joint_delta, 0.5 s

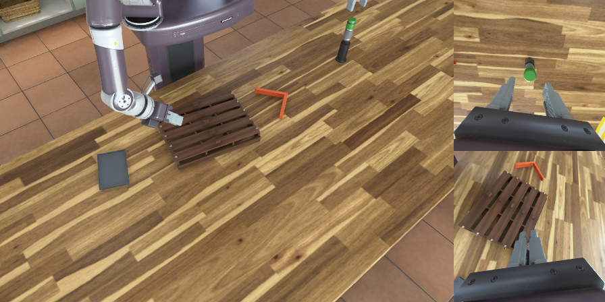R joints 33 60 -12 117 -134 -51 163, 380 -247 202, 0 67 -74, 84 40 36, 9. L joints 66 36 19 81 -3 45 -64, 240 606 260, -4 0 -100, 0 100 0, 56. Torso joints 797. Base. Camera 1128 -540 1022, -53 34 -77, 53 85 1

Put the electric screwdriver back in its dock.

done
